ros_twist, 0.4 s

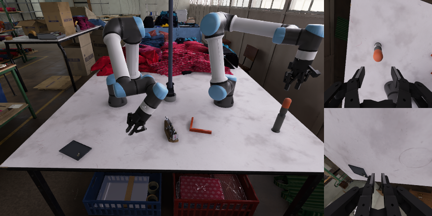R 544 -215 107, 10 -59 -80, 55 71 -44, 15. L 395 647 294, 0 0 -100, 26 -97 0, 60. Camera 1267 -17 686, -85 -3 -52, -3 100 -1

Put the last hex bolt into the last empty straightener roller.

right_twist: {linear: {x: 0.043, y: -0.132, z: -0.008}, angular: {x: 0.45, y: -0.51, z: -1.06}}
right_gripper: {position: 0.015}
left_twist: {linear: {x: 0.000, y: 0.000, z: 0.000}, angular: {x: 0.00, y: 0.00, z: 0.00}}
left_gripper: {position: 0.060}
